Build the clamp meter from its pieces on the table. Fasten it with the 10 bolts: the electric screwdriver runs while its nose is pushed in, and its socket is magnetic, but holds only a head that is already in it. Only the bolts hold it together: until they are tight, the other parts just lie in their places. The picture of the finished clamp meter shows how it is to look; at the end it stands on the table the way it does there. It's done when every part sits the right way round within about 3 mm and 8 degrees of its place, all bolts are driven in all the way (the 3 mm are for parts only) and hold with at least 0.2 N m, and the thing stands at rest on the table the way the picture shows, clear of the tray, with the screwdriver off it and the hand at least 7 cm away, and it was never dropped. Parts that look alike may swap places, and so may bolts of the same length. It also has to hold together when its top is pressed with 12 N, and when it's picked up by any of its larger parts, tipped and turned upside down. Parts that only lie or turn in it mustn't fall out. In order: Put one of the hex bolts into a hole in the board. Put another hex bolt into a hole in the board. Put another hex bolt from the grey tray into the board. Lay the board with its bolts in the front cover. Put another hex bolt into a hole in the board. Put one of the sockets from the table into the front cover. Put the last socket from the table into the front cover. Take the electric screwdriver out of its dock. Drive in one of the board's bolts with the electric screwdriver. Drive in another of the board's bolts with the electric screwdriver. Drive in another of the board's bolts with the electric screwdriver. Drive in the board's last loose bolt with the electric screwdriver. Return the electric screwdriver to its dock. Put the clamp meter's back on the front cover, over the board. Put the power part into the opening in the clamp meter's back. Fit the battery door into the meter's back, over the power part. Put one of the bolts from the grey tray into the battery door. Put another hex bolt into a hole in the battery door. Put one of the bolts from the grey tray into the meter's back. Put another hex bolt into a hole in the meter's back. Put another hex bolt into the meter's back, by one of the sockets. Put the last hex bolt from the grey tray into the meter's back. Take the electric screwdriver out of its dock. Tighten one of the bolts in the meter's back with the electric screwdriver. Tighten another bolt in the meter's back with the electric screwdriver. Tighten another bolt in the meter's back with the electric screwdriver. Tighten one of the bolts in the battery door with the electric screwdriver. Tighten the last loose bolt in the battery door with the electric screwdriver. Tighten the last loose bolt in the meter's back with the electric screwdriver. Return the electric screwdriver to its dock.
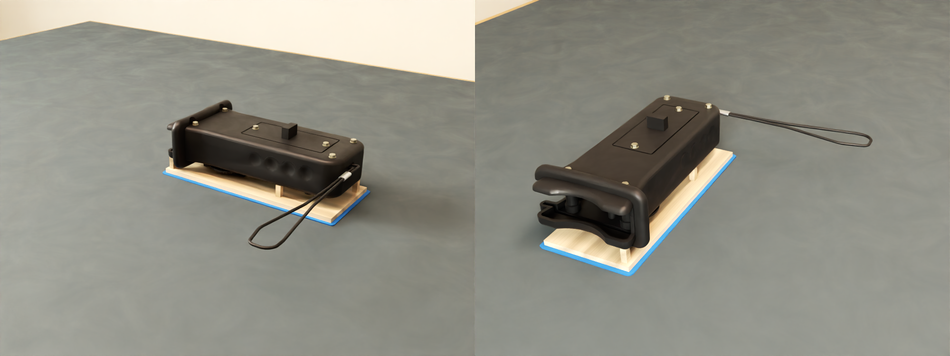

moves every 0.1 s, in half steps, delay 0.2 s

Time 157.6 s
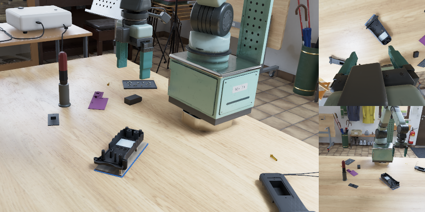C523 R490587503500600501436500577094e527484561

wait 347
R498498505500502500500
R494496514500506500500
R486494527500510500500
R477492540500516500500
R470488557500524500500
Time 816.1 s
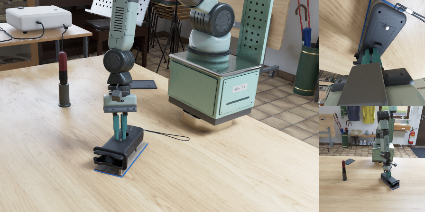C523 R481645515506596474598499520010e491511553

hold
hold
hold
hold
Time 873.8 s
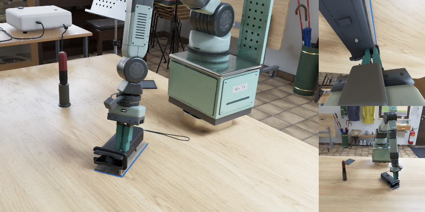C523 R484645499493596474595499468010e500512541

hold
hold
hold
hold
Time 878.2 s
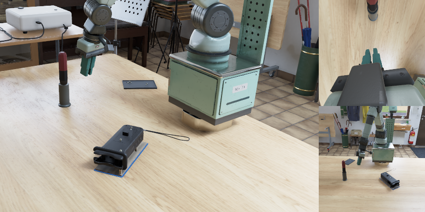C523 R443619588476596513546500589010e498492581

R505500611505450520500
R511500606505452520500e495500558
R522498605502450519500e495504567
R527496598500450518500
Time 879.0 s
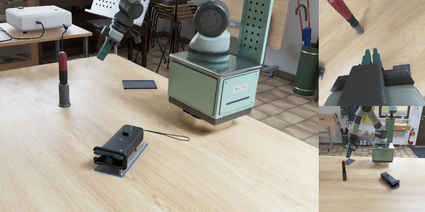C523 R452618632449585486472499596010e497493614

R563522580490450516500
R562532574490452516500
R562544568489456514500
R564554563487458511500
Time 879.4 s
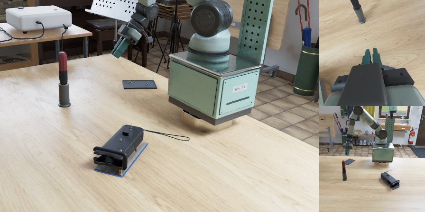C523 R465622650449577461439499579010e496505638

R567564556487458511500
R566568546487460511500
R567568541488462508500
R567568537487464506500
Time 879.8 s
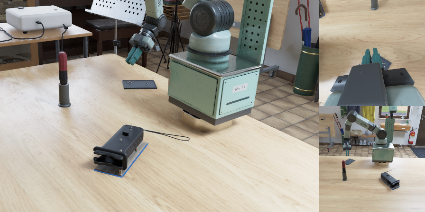C523 R479636663459568439417500556010e496526658

R560566531489468505500
R548562526493474503500
R531550518495482503500
R521538512496490500500
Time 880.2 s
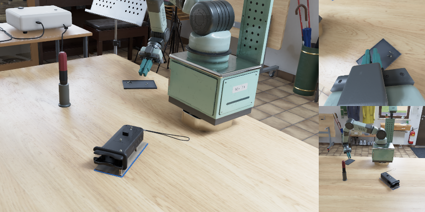C523 R492650669473561426406500535010e500546670

R510524506
R504512503
R500506500
hold
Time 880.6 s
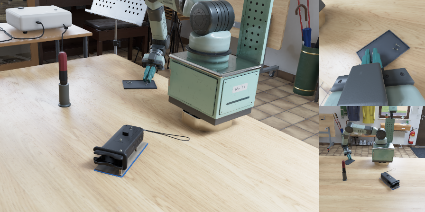C523 R495655671476559423405501530010e501553672

hold
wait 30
R499502498
R499506498
R499508498
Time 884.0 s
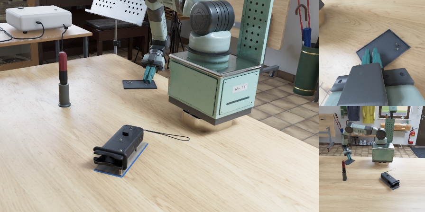C523 R495656671476560423405500530010e501553672

R499504498501498502500
hold
R500500500500500500500
hold
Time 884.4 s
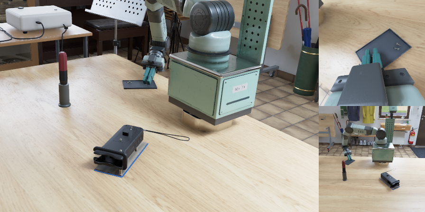C523 R495657671476560423404500530010e500554672

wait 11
R500500500500500500490
hold
hold
hold
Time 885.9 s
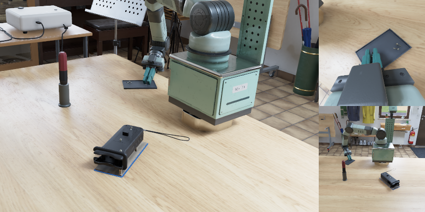C523 R495657671476559423405500530006e500554672

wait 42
R500498500
R500496500
R499492498
R499486498
R496480497500502500500
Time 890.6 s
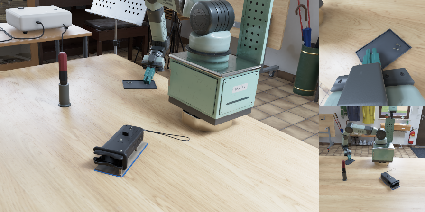C523 R495656671476559423405500530006e500553672

R491476495502504499500
R480470492504508498500
R470462483505514497500
R455452475509522496500
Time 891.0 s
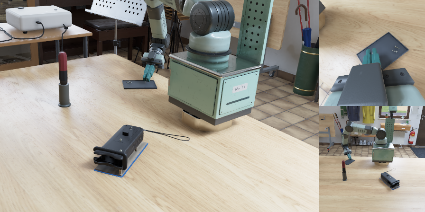C523 R493652670475560425405500532006e499547670

R440442469511528495500
R431436462512532492500
R428436457512534492500
R428438448514538491500
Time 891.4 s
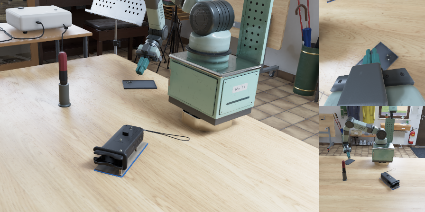C523 R483641664464566434412500548006e495530659

R429444441513540489500
R432458437512540488500
R429466432511540486500
R435478425510542484500
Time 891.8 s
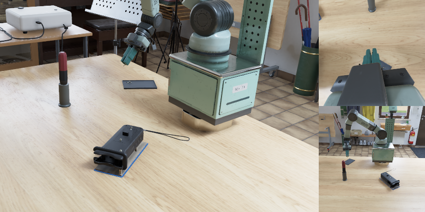C523 R465627651453576456433501574006e492510640

R444488421510542484500
R450496415509542482500
R451500408507544481500
R456500404507544481500
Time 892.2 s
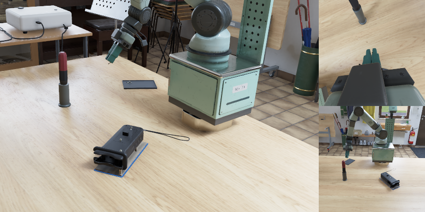C523 R452624634452585477459502591006e491499619

R461498401505542482500
R467498400502542481500
R471498394499544480500
R480498394499542480500
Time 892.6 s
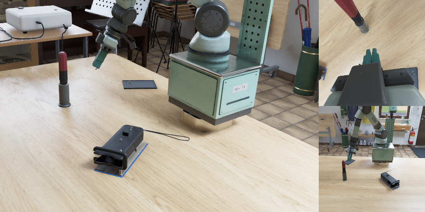C523 R444624615459591492487502599006e492495599

R485502396498542481500
R490502396496540482500
R495502389494540483500
R503504387494540483500
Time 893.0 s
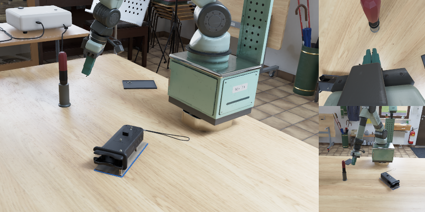C523 R440624589473596503523503597006e492495592

R510508391492540484500
R517506392490540485500
R521502392489540486500e490518465
R527506394489538486500
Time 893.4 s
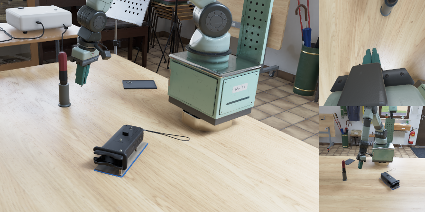C523 R442625565487599504552504585006e489499582

R533512393487538486500
R538518395488538488500
R541520396486538489500
R547522400485536492500e497520457
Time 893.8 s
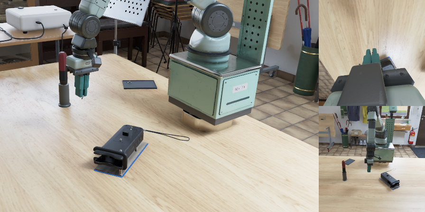C523 R449627542497600498575504566006e488503573

R552524397485538492500
R558526403485536492500
R558528412484534494500
R548530430488530497500
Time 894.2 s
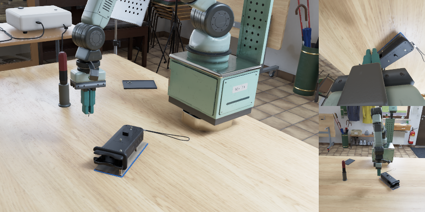C523 R460633520501599487591504542006e488507562

R538530441489524496500
R528528457490516498500
R519524471493510499500
R511518486
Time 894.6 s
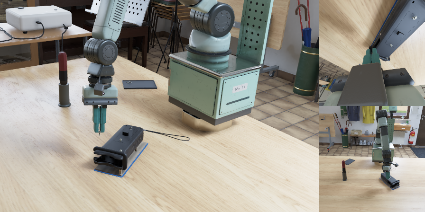C523 R468638508501598480597505525006e490511554

R504512494500502500500
R501508497
R500504500
hold
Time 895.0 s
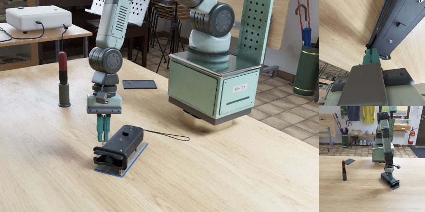C523 R470642505500598478598505522006e490513551

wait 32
R501502497
R501504493
R500508491
R501506493
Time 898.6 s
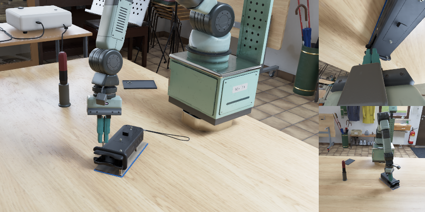C523 R470642504500598478597505522006e490514550

hold
hold
hold
hold
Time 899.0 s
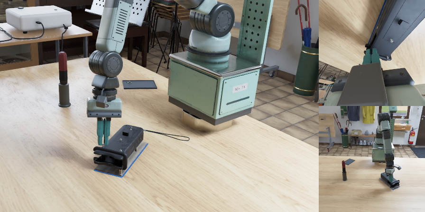C523 R470643503500598478597505522006e490515550

hold
hold
hold
R500502500
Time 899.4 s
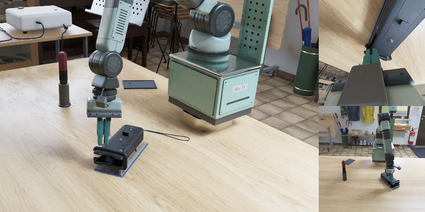C523 R470643503500598478597505522006e490515550

R500504500
R500504500
R500504500
R500504500
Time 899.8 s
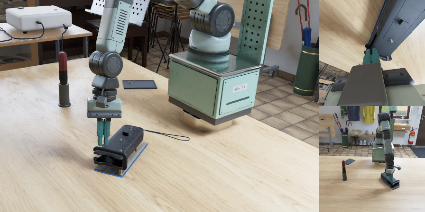C523 R470644503500598478597505522006e490515549

hold
R500506500
hold
hold
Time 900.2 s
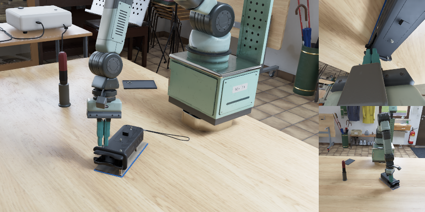C523 R470644503500597478597505522006e489515550

R501504502
R500504500
hold
hold
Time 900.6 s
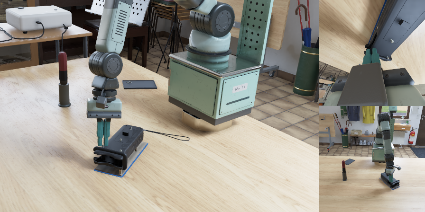C523 R470644503500597478597505522006e489515550

hold
hold
R501502502
hold
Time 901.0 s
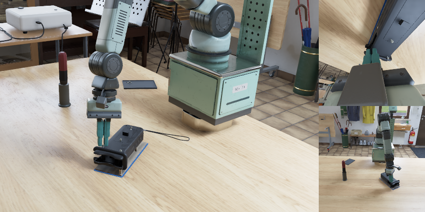C523 R470644503500597478597505522006e489515550

R500504500
hold
hold
hold
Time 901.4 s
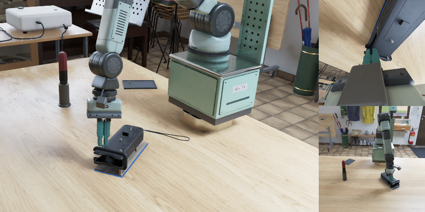C523 R470644503500597478597505522006e489515550

hold
Re527496469
hold
hold
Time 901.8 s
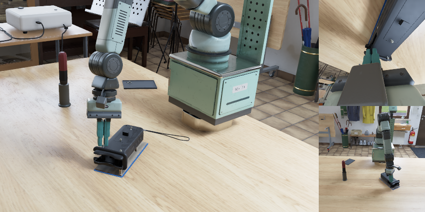C523 R470644503500597478598505522006e491515548

R501502502
hold
hold
R501504502
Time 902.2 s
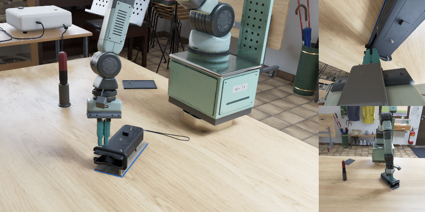C523 R470644503500597477598505522006e492515546

R500504500
hold
R503504501
R501504502
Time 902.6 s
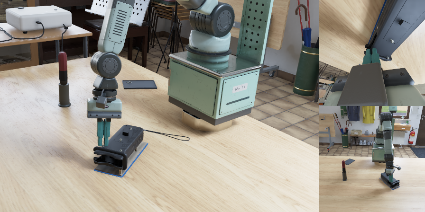C523 R470644503500597477598505522006e493515546

hold
R500502500
hold
R503504501
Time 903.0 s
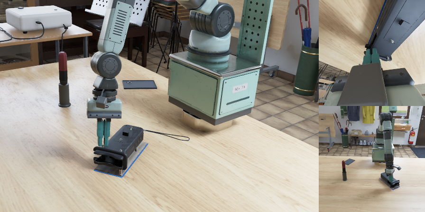C523 R470644503500597478598505522006e493515546

R501504502
hold
R500504500
hold
R503502501
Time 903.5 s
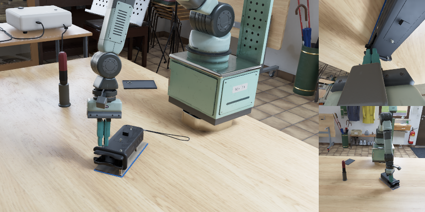C523 R470644503500597477598505522006e493515546

hold
R501502502
hold
hold
